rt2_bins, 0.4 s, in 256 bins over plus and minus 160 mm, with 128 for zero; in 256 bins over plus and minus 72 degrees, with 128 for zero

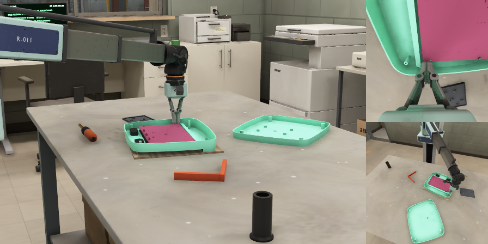R 780 447 42, 0 -1 -100, -98 21 0, 0. Base. Camera 56 -1239 473, 40 89 -23, 91 -41 -1

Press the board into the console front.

0 127 127 130 134 127 129 255 128 128 128
